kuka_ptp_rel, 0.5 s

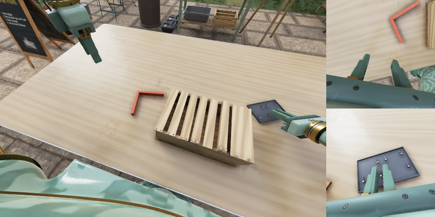R joints 68 79 -80 110 -141 16 32, 582 -348 38, 76 35 -55, 42 -91 0, 11. L joints 148 66 -115 114 -109 119 -25, 451 330 245, -1 0 -100, -50 -86 1, 49. Torso joints 198. Base. Head 18 57. Camera 197 22 457, 52 17 -84, 31 -95 0

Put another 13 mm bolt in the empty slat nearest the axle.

R: PTP_REL {A1 -6.49, A2 -1.63, A3 4.84, A4 -0.52, A5 -9.77, A6 0.41, A7 7.94}
